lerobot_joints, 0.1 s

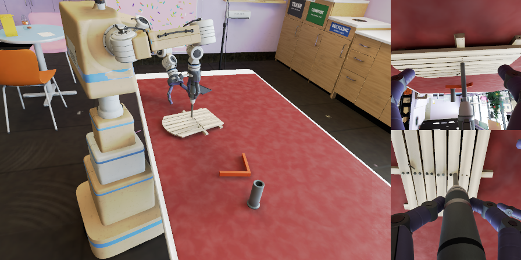R joints 100 14 -111 94 -69 6 80, 404 -138 151, 4 2 -100, 0 100 2, 25, tips 0 -19 145, 0 23 146. L joints 78 15 -117 79 -17 14 -25, 394 -26 74, -3 -71 -70, 100 -5 1, 109, tips 0 63 146, 0 -62 147. Torso joints 527. Base. Camera -248 -1185 758, 45 70 -56, 86 -51 6
{"right_j1.pos": 100.3, "right_j2.pos": 13.5, "right_j3.pos": -110.7, "right_j4.pos": 93.8, "right_j5.pos": -69.2, "right_j6.pos": 5.5, "right_j7.pos": 80.1, "right_grip.pos": 20, "right_thumb_x.pos": 0.0, "right_thumb_y.pos": -19.4, "right_thumb_z.pos": 144.7, "right_index_x.pos": 0.0, "right_index_y.pos": 22.6, "right_index_z.pos": 145.8, "left_j1.pos": 78.0, "left_j2.pos": 14.8, "left_j3.pos": -117.4, "left_j4.pos": 79.2, "left_j5.pos": -16.8, "left_j6.pos": 13.6, "left_j7.pos": -25.3, "left_grip.pos": 87, "left_thumb_x.pos": 0.0, "left_thumb_y.pos": 63.3, "left_thumb_z.pos": 146.4, "left_index_x.pos": 0.0, "left_index_y.pos": -62.4, "left_index_z.pos": 146.8, "t1.pos": 526.5, "forward.pos": 0.0, "left.pos": 0.0, "turn_left.pos": 0.0}

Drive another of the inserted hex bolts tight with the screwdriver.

{"right_j1.pos": 97.6, "right_j2.pos": 14.3, "right_j3.pos": -106.3, "right_j4.pos": 93.0, "right_j5.pos": -73.4, "right_j6.pos": 3.5, "right_j7.pos": 78.6, "right_grip.pos": 8, "right_thumb_x.pos": 0.0, "right_thumb_y.pos": 5.4, "right_thumb_z.pos": 134.0, "right_index_x.pos": 0.0, "right_index_y.pos": -14.9, "right_index_z.pos": 127.1, "left_j1.pos": 78.8, "left_j2.pos": 15.2, "left_j3.pos": -117.1, "left_j4.pos": 80.2, "left_j5.pos": -17.2, "left_j6.pos": 13.3, "left_j7.pos": -24.8, "left_grip.pos": 86, "left_thumb_x.pos": 0.0, "left_thumb_y.pos": 63.0, "left_thumb_z.pos": 146.3, "left_index_x.pos": 0.0, "left_index_y.pos": -62.7, "left_index_z.pos": 146.8, "t1.pos": 520.7, "forward.pos": 0.0, "left.pos": -0.1, "turn_left.pos": 0.0}
